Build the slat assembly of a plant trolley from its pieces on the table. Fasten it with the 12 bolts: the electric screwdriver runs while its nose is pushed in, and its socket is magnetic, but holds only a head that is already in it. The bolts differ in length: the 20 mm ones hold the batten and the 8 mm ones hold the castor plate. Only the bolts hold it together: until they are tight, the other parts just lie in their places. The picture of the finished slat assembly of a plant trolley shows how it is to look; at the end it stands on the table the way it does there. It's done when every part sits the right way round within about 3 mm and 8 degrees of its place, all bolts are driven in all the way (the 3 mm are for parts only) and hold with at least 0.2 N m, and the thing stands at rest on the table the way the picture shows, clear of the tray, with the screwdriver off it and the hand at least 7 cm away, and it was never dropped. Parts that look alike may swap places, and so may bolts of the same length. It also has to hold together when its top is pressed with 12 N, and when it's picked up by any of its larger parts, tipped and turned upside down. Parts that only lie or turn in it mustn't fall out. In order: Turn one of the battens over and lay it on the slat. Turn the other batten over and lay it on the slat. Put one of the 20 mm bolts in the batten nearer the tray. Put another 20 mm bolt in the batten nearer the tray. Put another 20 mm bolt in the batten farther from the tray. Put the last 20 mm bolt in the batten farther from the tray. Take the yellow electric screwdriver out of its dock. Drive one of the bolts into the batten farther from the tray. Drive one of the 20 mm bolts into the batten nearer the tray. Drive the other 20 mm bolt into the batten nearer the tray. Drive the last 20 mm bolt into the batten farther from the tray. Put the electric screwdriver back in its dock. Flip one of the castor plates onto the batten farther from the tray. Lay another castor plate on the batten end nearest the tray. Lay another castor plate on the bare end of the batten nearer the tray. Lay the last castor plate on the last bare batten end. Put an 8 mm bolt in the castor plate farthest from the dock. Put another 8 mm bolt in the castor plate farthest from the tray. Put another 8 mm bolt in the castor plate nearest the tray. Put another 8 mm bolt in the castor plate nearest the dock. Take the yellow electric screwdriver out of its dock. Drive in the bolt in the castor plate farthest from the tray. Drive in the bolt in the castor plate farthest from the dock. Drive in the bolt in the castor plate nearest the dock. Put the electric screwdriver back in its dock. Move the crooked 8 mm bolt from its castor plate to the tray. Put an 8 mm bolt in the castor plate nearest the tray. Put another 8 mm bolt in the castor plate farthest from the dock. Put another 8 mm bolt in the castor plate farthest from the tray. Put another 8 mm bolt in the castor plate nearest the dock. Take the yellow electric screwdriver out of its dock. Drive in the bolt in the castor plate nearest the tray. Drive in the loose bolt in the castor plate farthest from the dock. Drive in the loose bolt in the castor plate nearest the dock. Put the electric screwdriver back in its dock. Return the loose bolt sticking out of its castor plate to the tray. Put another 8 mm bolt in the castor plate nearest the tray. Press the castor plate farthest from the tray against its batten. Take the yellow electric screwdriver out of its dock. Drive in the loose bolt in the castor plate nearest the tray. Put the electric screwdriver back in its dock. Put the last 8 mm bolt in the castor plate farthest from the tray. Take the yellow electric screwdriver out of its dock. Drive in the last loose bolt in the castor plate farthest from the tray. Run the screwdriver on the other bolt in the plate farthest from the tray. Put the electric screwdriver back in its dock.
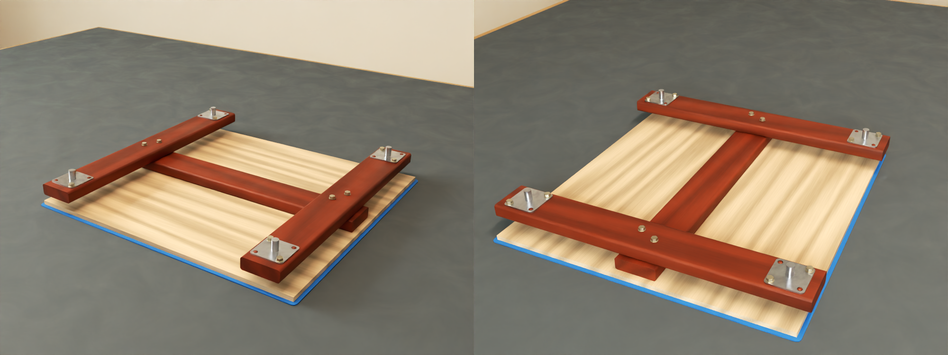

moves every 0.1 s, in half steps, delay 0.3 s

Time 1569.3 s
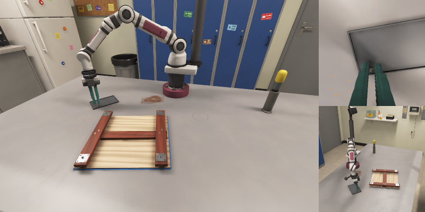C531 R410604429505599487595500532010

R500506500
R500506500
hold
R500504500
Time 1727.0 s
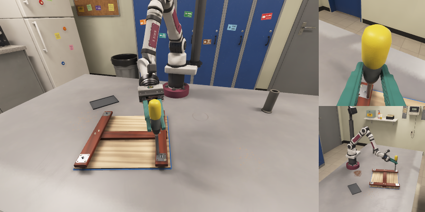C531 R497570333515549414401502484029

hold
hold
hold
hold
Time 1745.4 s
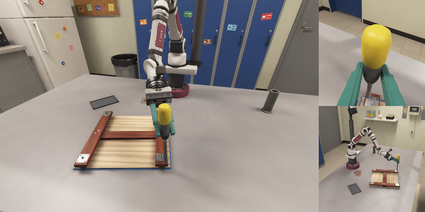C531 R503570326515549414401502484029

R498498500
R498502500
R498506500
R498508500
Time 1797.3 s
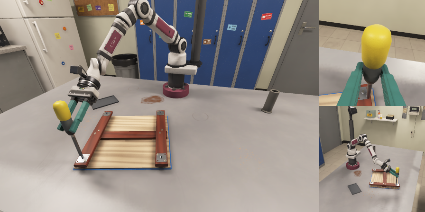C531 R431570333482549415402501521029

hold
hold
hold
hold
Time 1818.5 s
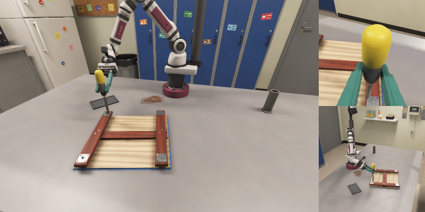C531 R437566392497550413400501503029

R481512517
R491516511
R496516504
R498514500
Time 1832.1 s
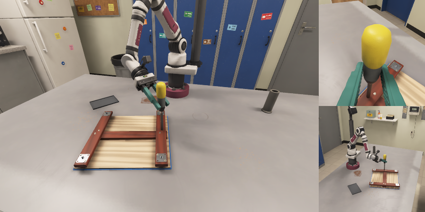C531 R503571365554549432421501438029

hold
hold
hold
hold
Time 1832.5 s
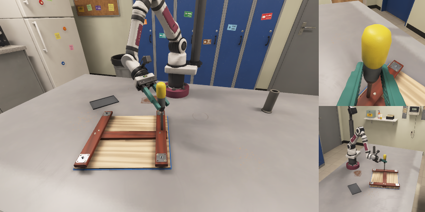C531 R503571365554549432421501438029

hold
hold
hold
hold
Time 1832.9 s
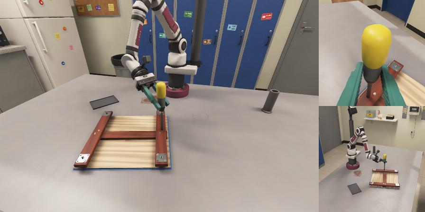C531 R503571365554549432421501438029

hold
hold
hold
hold
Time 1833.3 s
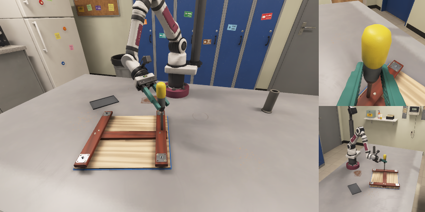C531 R503571365554549432421501438029

hold
hold
hold
hold
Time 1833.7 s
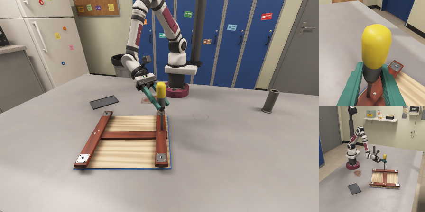C531 R503571365554549432421501438029

R500504500
R502500500
R502498500
R500494500
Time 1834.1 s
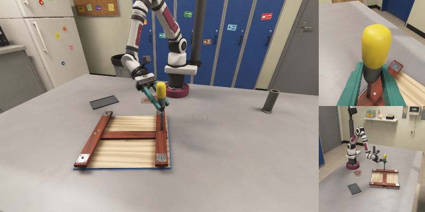C531 R503571365554549432421501438029

R498490498
R495486492
R493488484
R491496479
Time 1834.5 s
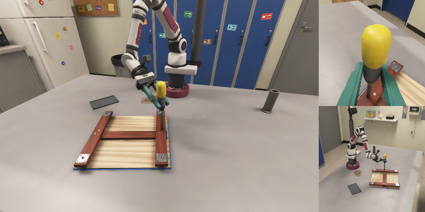C531 R503570365554550432421501438029

R491504481
R493506488
R498508496
R500508500
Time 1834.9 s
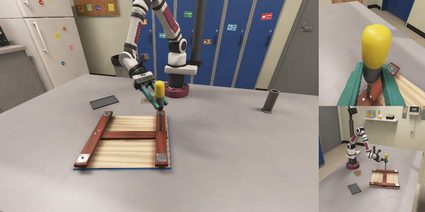C531 R501569361554550432422501438029

R502506500
R502506500
R502508500
hold
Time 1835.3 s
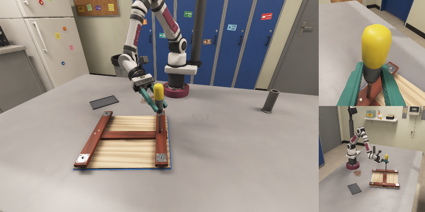C531 R501570360554550432421501438029

R502506502
hold
R502506502
hold
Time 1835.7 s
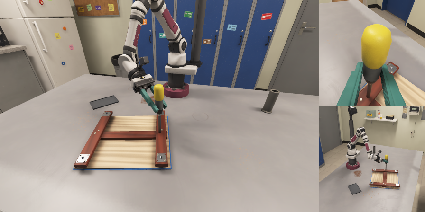C531 R501571360554550432422501438029

hold
R502506500
hold
hold
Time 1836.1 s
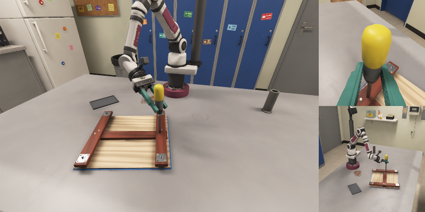C531 R501571360554550432421500438029

hold
hold
hold
hold
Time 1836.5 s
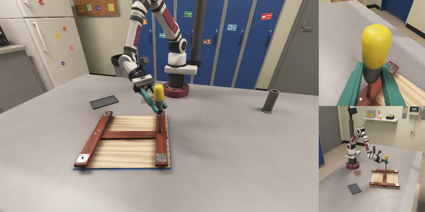C531 R501571360554550432421501438029

hold
hold
hold
hold
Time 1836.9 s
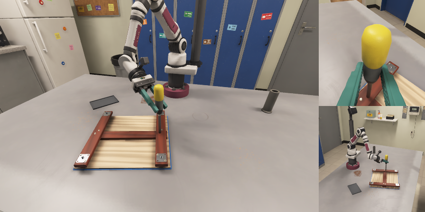C531 R501571360554550432421501438029

hold
hold
hold
hold
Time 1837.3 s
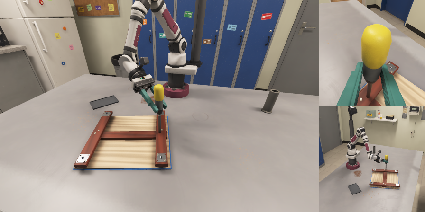C531 R501571360554550432421501438029

hold
hold
hold
hold
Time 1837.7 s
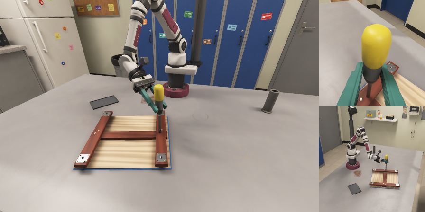C531 R501571360554550432421501438029

hold
hold
hold
hold
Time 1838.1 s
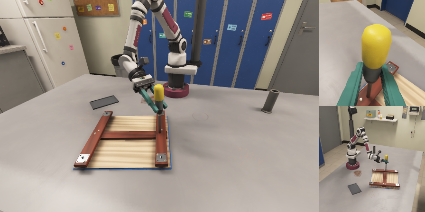C531 R501571360554550432421501438029

R502502502
R502500502
R502498502
R502494502
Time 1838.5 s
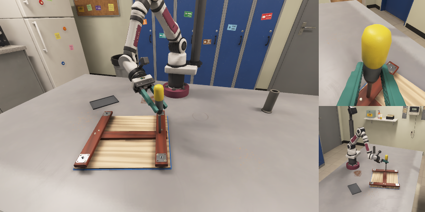C531 R501571360554550432421500438029

R502488500
R502480506502496498500
R503474516500494498500
R504472532498490500500
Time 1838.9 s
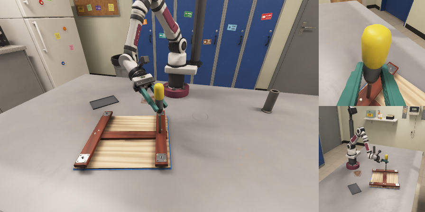C531 R501570360553550432421500438029

R509472549498482500500
R513476569500476500500
R516484585502472500500
R516496587502470500500
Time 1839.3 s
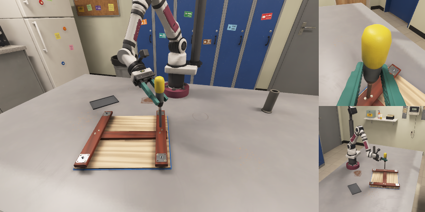C531 R502565365557550435425500434029

R515504577502472498500
R512510563502478498500
R511512547500484500500
R508512530500490500500
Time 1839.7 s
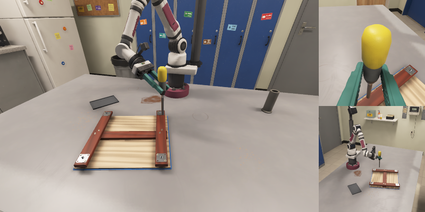C531 R505562384570550449440501420029

R503508514500494500500
R502504506
R502502502
hold
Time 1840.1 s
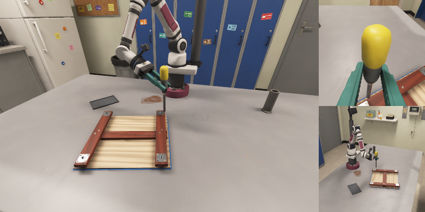C531 R507564391574550454447501415029

R500500500
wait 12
R498500502
R496502502
R496506502
R494514504
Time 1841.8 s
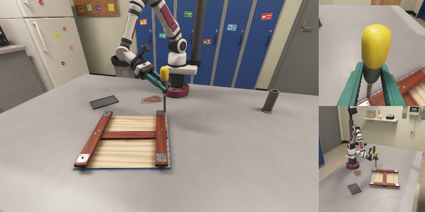C531 R507565392574550454447501415029

R492518507
R492514507
R496512504
R500508502
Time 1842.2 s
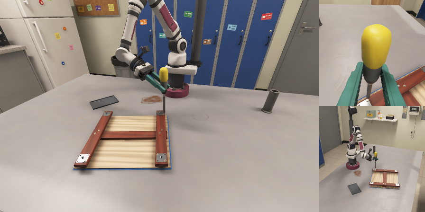C531 R506567392574549454447501415029

R502506500
R500508500
R500508500
R500508500
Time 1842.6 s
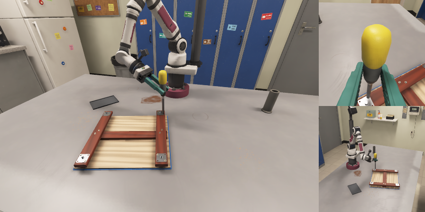C531 R505569393574549454447500415029

hold
R500506500502500500500
hold
R500506500
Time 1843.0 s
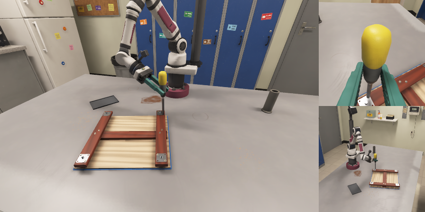C531 R505570393574549455448500415029

hold
R500506500
hold
hold
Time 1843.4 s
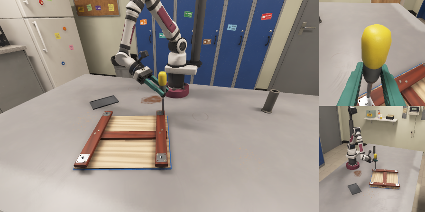C531 R505571393574549454447501415029

hold
hold
hold
hold
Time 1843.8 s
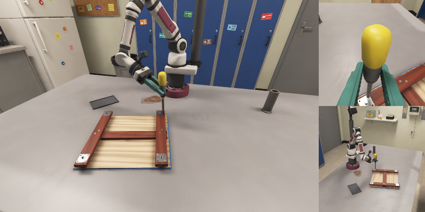C531 R505571393574549454447501415029

hold
hold
hold
hold
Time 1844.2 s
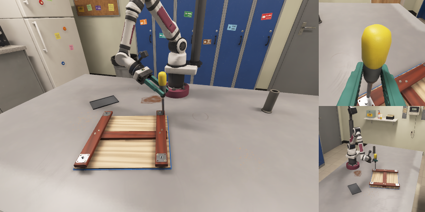C531 R505571393574549454447501415029

hold
hold
hold
hold
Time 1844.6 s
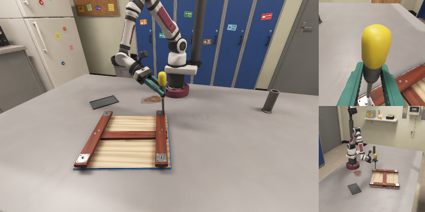C531 R505571393574549454447501415029

hold
hold
hold
hold
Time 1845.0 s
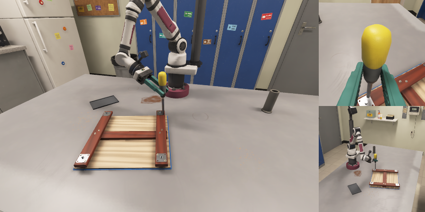C531 R505571393574549454447501415029

hold
hold
R500502502
R500498502
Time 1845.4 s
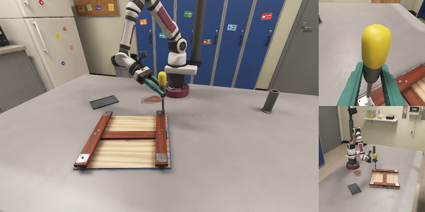C531 R505571393574549454447501415029

R502496500
R504492500
R502484500
R500476502
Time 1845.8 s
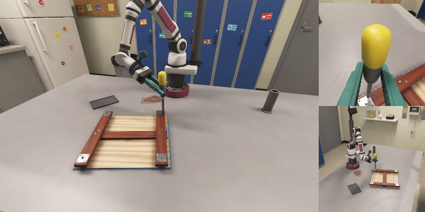C531 R505570393574549454447501415029

R493478509
R485482515
R475490522
R472500526
